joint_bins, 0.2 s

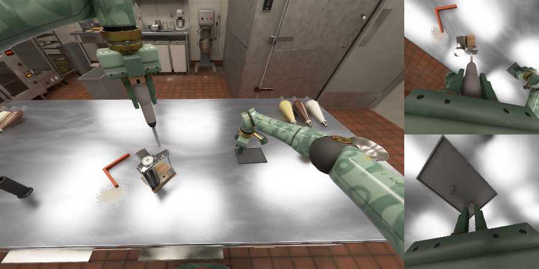R joints 78 19 -88 48 -127 88 123, 610 -204 30, -1 1 -100, -87 49 1, 13. L joints 121 33 -88 93 -116 130 46, 477 152 402, -1 0 -100, 49 -87 0, 35. Torso joints 308. Base. Head 0 44. Camera 160 0 588, 72 0 -70, 0 -100 0

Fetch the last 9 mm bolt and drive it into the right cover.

125 126 128 124 128 124 127 24 128 128 128 128 128 128 128 58 128 128 128 128 128 128
